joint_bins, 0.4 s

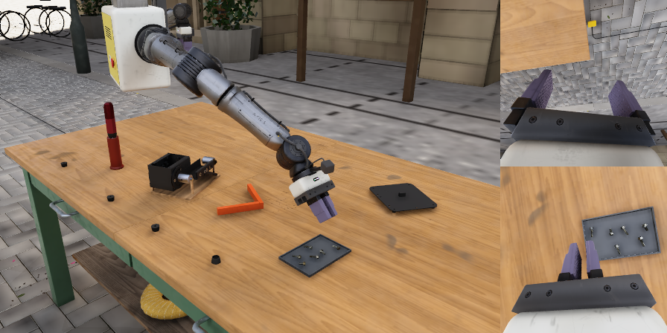R joints 69 92 -115 57 67 -23 -108, 261 -929 829, 20 -64 -74, -95 -30 0, 12. L joints -9 77 31 130 93 -115 36, 313 456 1049, 0 0 -100, 0 100 0, 94. Torso joints 299. Base. Camera -280 -1734 1363, 36 85 -39, 92 -40 -2

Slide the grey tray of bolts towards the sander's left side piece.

111 109 117 100 165 148 114 33 128 128 128 128 128 128 128 255 128 128 128 128
